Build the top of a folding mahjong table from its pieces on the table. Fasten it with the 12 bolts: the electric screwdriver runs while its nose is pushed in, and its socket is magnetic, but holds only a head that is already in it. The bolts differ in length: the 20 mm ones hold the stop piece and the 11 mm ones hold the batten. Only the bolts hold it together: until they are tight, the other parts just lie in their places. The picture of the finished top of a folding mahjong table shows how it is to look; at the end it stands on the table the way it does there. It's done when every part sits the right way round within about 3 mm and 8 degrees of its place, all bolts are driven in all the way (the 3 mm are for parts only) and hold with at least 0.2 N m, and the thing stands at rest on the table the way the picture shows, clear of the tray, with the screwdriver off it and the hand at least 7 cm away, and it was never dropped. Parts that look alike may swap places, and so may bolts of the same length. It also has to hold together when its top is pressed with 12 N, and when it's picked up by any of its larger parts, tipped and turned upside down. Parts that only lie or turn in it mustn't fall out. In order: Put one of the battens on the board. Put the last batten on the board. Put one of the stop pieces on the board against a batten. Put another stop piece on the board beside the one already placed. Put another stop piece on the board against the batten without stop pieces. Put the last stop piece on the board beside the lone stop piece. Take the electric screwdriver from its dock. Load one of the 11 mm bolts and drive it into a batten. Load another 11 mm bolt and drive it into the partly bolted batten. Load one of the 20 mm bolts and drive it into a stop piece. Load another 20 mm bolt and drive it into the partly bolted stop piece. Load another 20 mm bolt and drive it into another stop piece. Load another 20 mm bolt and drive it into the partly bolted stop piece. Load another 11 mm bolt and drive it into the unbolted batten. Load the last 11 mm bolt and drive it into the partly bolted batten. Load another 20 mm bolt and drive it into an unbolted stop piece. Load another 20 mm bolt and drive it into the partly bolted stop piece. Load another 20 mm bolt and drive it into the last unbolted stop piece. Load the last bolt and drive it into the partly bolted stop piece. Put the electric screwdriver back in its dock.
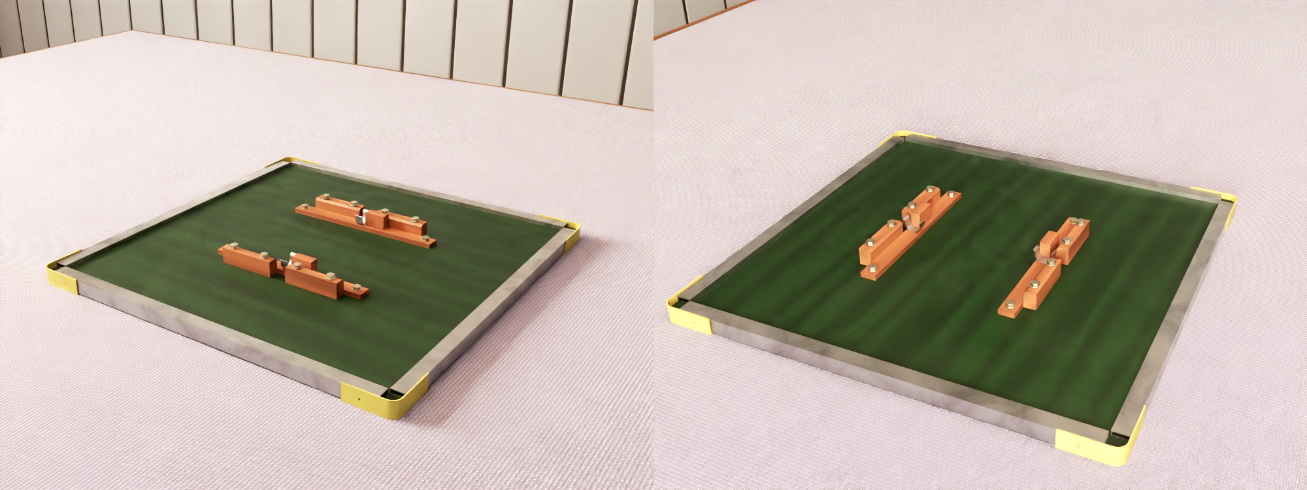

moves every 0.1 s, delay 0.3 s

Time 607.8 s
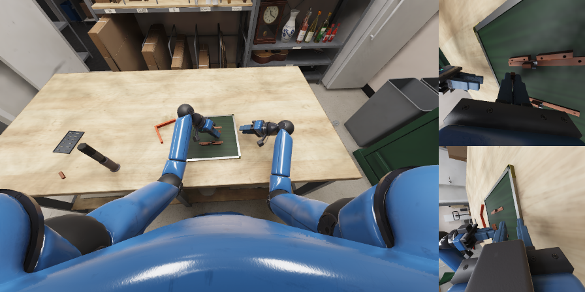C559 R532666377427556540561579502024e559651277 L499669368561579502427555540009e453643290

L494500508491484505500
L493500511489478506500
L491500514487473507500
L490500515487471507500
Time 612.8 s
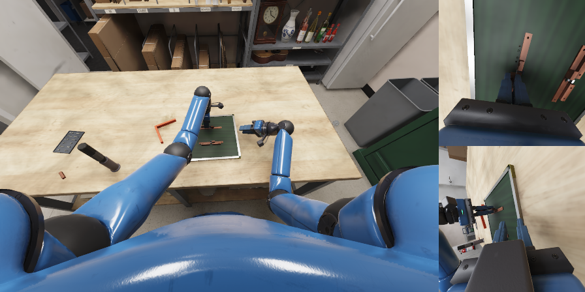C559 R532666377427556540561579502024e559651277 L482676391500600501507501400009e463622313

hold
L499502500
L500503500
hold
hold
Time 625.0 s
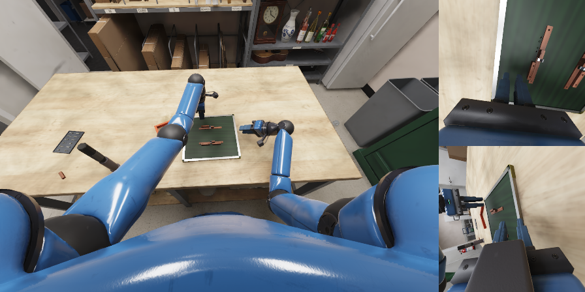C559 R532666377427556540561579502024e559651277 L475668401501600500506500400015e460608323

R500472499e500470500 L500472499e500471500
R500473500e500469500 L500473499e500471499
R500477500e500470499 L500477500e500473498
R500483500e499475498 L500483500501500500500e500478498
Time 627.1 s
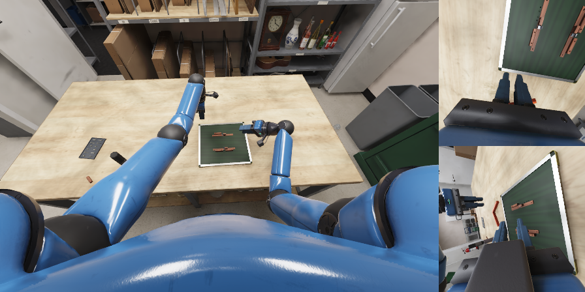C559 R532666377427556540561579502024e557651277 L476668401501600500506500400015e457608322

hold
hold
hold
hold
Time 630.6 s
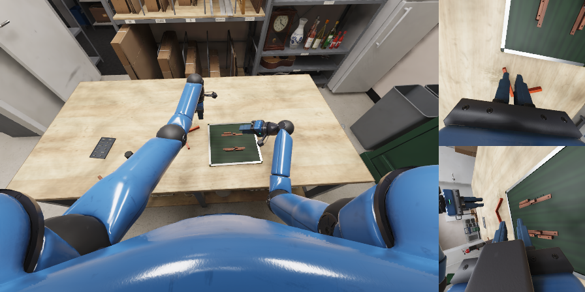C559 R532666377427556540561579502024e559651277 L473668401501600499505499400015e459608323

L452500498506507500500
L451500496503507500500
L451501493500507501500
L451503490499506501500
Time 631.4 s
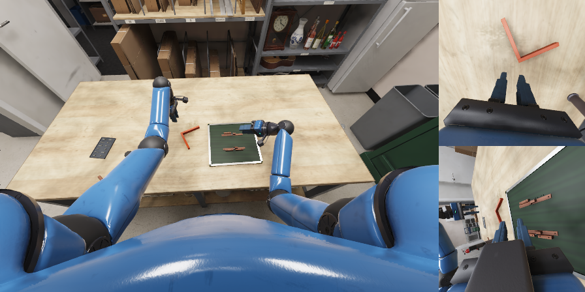C559 R532666377427556540561579502024e559651277 L434669397501600502487502401024e441618317

L455504482500507501500
L456505479499507501500
L457507477500507501500
L457508476500506500500
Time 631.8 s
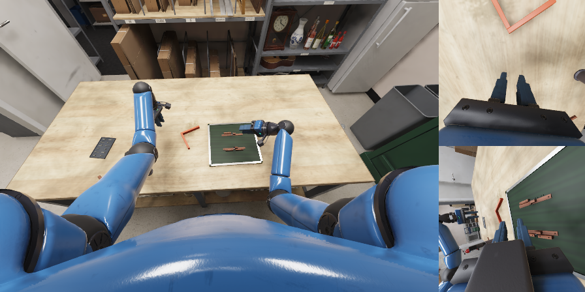C559 R532666377427556540561579502024e559651277 L415670391501600501477501403024e431622313

L458508475499506500500
L460508474500507501500
L461509472500507501500
L462510470500507500500
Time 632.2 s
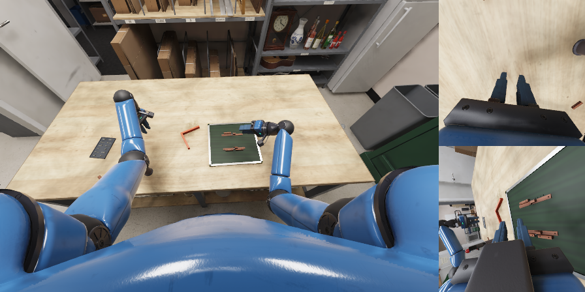C559 R532666377427556540561579502024e559651277 L393674380500600500466501406024e423626307

L464510468500507500500
L465511467499507501500
L466512466499507501500
L468512465500507500500
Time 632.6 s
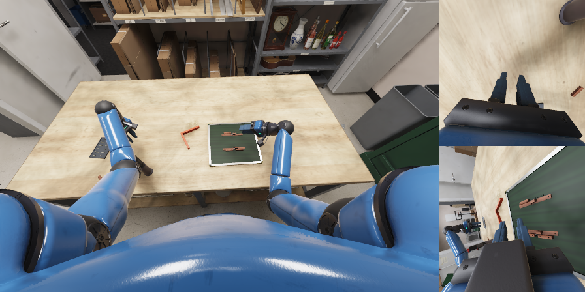C559 R532666377427556540561579502024e559651277 L376678367500600501456501410024e415630299

L470513463500507500500
L472514462499507501500
L475514463499507501500
L478512467500506500500
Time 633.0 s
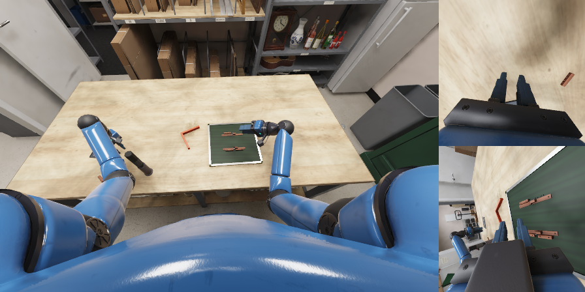C559 R532666377427556540561579502024e559651277 L361683351500600500446500416024e410634290

L482510474500505500500
L489507483
L494503490499501500500
hold
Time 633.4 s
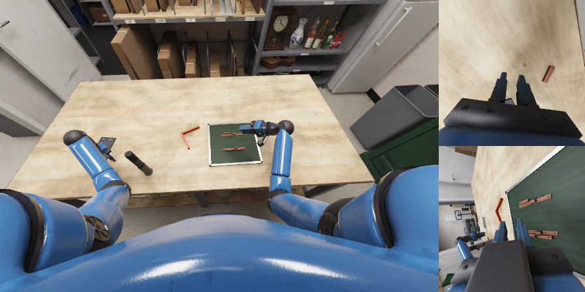C559 R532666377427556540561579502024e559651277 L350689336500600500438500422024e407638282

hold
hold
hold
hold
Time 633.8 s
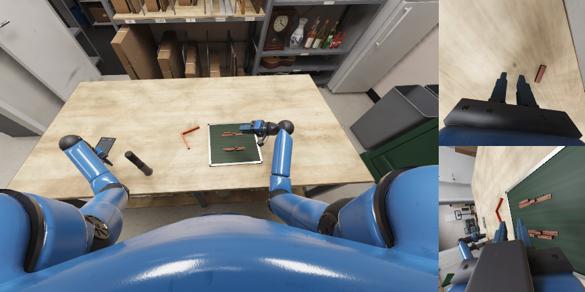C559 R532666377427556540561579502024e559651277 L347691332500600499436499423024e406638279

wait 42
L500500499
L499501495
L497502490500501500500
L495503481
L493505472501501500500
L492507468
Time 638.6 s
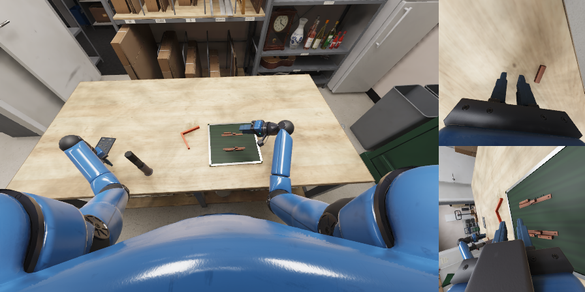C559 R532666377427556540561579502024e559651277 L347691331500600499436499423024e407639279

L493508469500501500500
L495509476
L497510485
L499509494
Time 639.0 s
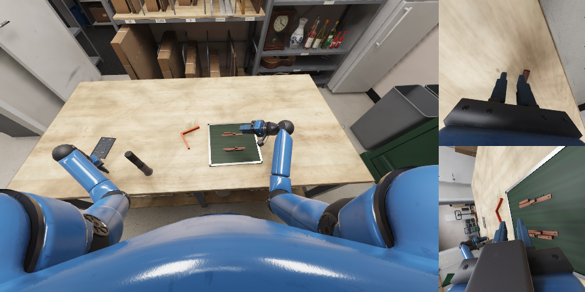C559 R532666377427556540561579502024e559651277 L344693320500600500435500424024e408642273

L500508499
L500506500
L500503500
L500501500
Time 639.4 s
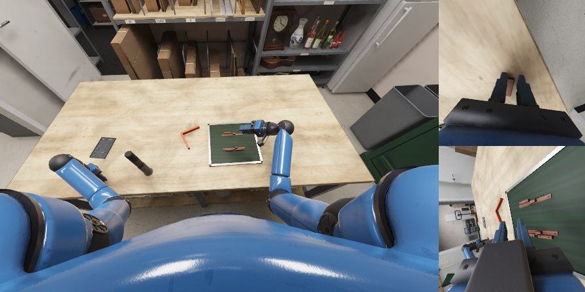C559 R532666377427556540561579502024e559651277 L343697313500600500435500424024e409644269

hold
L500501500500500500476
hold
hold
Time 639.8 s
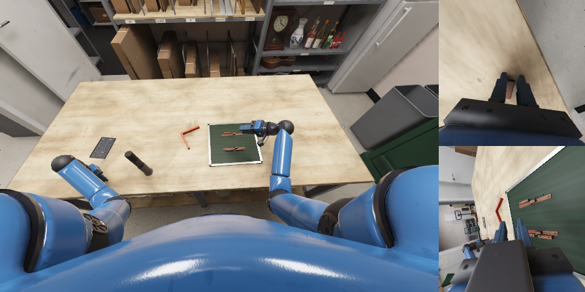C559 R532666377427556540561579502024e559651277 L343699313500600500434500424024e409644269

hold
hold
hold
hold
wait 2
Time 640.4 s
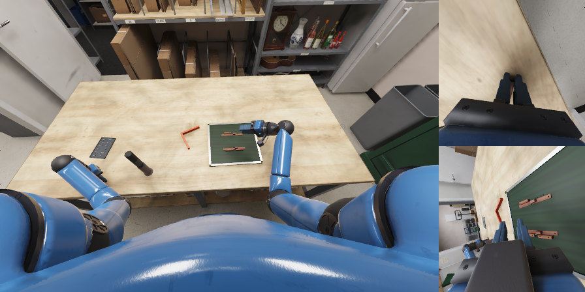C559 R532666377427556540561579502024e559651277 L343699313500600500434500424013e409644269

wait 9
L500500499
L500498499
L500494500
L501487504500503503500
L503480509499506506500
L505474518498510509500
L506470527498515513500
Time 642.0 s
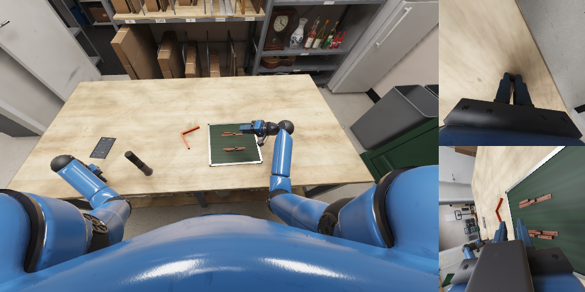C559 R532666377427556540561579502024e560651277 L343698313500600500435500424013e409644269

L509469533497519517500
L511469537496520518500
L513469538496521518500
L515470539497522518500
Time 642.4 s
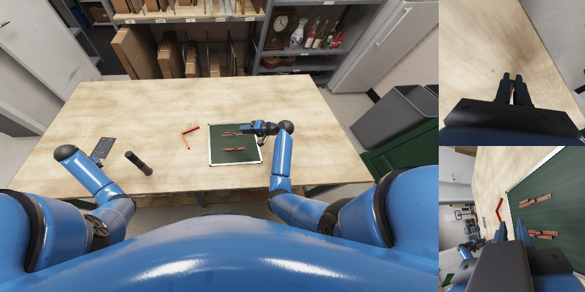C559 R532666377427556540561579502024e559651277 L345687321486599499424488436013e413645272

L518472539498522519500
L521473539498522519500
L524474538498522518500
L526475538498521518500
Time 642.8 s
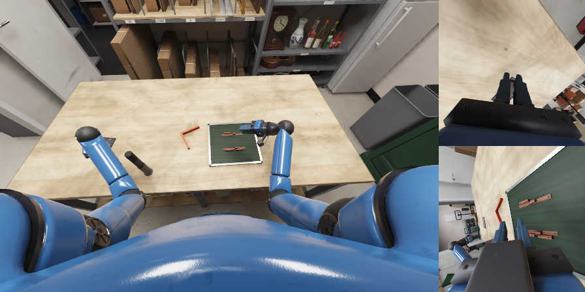C559 R532666377427556540561579502024e559651277 L350675335462592501415465461013e421646276

L529477536498521518500
L533479535499522517500
L536481534499522517500
R500499500500500500496 L538481533499521518500
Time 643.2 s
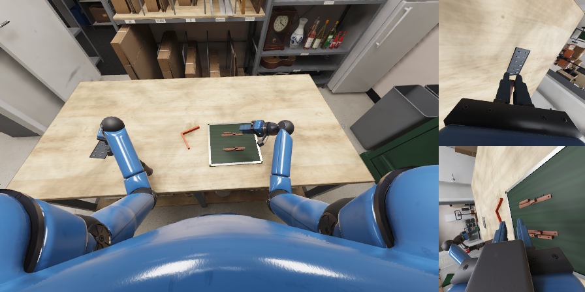C559 R532666377427556540561579502024e559651277 L361662355438576517422437495013e430647278

R497498501498501501500 L539483531499520517500
R492496502494502502500 L541485530499520517500
R484492504488503503506 L544488526500519517500
R477488507483505504500 L547492521501519516500
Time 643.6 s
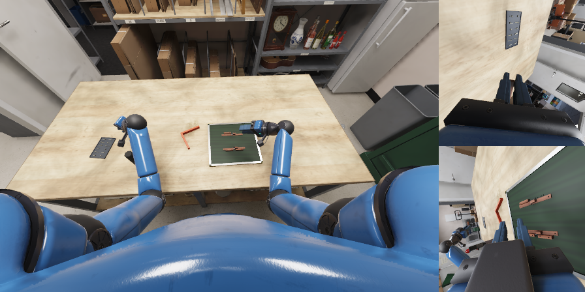C559 R532666377427556540561579502024e559651277 L377653371428558538444419519013e438649277

R471485510478508504500 L549493519501519516500
R467483511474510503500 L550493519501519516500
R466482512473512503500 L550495517501518515500
R465482512472513502500 L551497514501517515500
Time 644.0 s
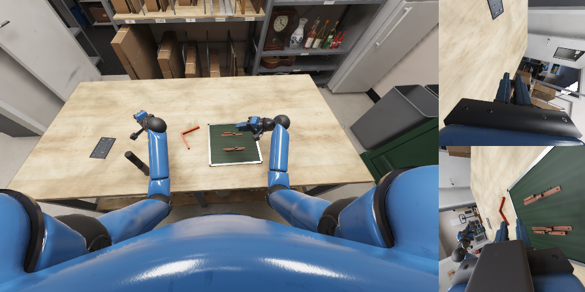C559 R525663379427559534557581485020e558649282 L397647382430540559475409532013e444651272

R466482512472514501500 L552499511501517515500
R467481512472515499500 L552502507502516515500
R466482511470516497500 L552505503503516515500
R466482511470517496500 L553507500502516514500
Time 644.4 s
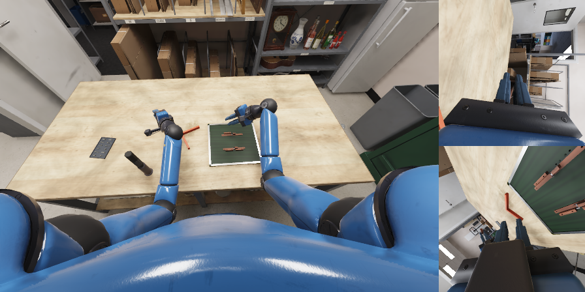C559 R510656385429567521548568444020e553643297 L420645390442524578507406534013e448653267

R468486509472517495500 L553508499502516514500
R471491507475515494500 L552508498503516514500
R478498504482511495500 L548507498503515512500
R484504502489507497500 L542506498502513510500
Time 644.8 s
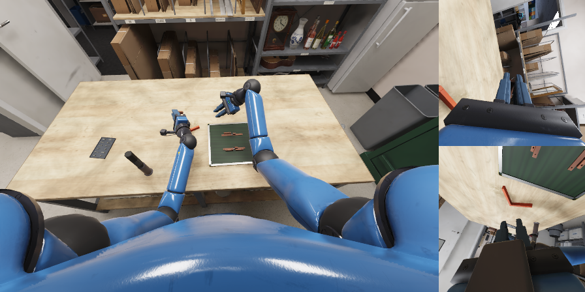C559 R495648390435576505531532411020e544630312 L444647391459510591536410526013e450654261

R490506500495503498500 L531504498501509508500
R494505499 L519502499501506505500
L509501500
hold
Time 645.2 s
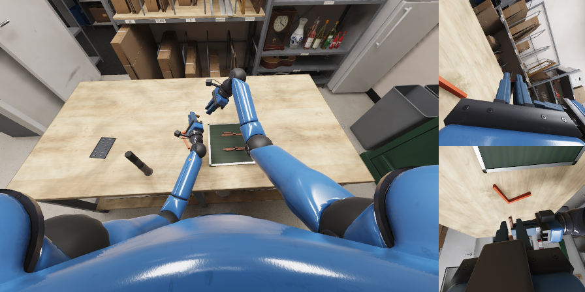C559 R485647392440580493516503401020e537619320 L465650391479500598557419512013e451654258

hold
R500500500
hold
hold
